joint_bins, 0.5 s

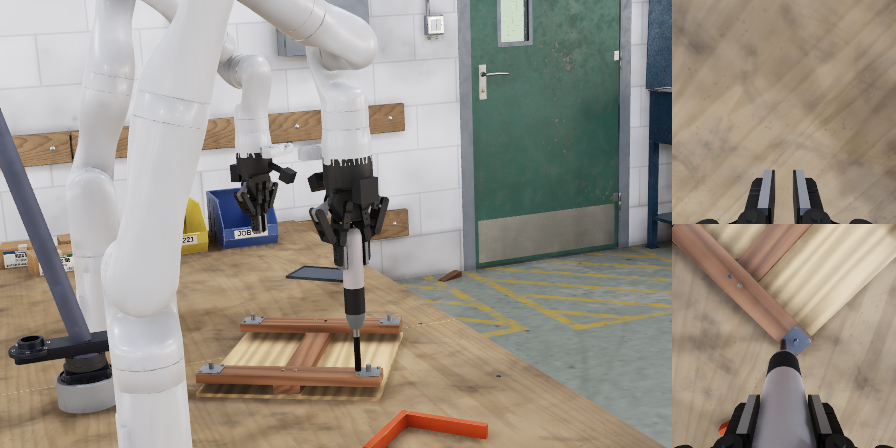R joints -3 16 -34 105 9 62 71, 399 -180 238, 0 1 -100, 97 26 1, 32. L joints 3 15 18 116 -5 49 68, 401 400 181, 1 1 -100, -77 -64 -1, 12. Camera -75 -1509 584, 31 93 -21, 94 -33 -5

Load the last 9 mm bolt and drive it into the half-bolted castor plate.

128 129 128 130 129 126 128 0 128 128 128 128 128 128 128 36
